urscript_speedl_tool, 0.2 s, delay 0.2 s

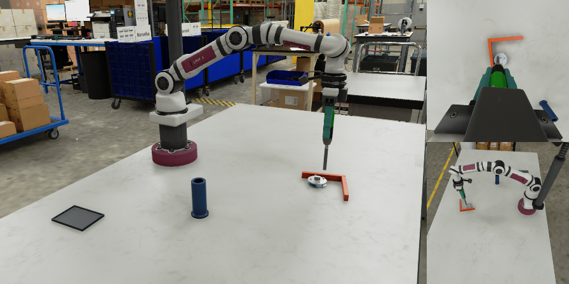R 329 335 958, -1 100 0, -43 0 -90, 27. Camera 504, -1 35 94, 100 3 0

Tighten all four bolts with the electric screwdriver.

speedl(in_tool([0.002, 0.002, 0.009, 0.00, 0.00, 0.00]), a=5)
rq_move(255)
